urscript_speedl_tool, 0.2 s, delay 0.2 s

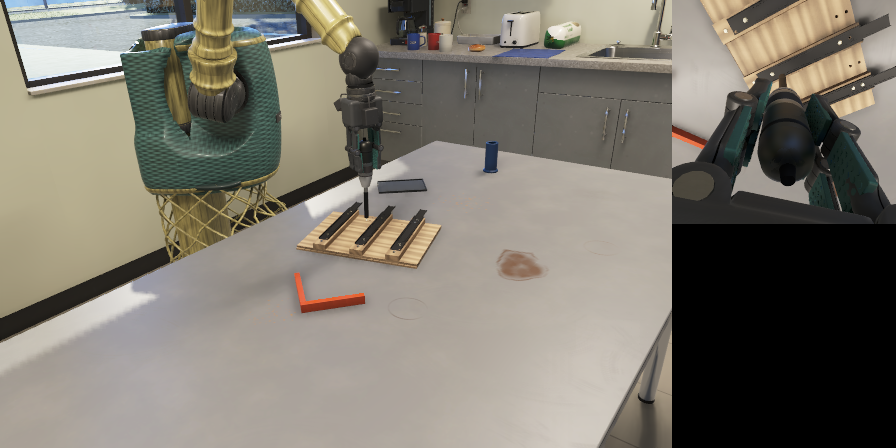R 43 395 1189, 2 100 -1, 91 -1 40, 33. Base. Camera 1374, -3 42 91, 100 6 0

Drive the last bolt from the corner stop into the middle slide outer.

speedl(in_tool([0.077, 0.165, 0.049, -0.02, 0.03, -1.04]), a=5)
rq_move(202)
set_base([0.000, 0.000, 0.00])
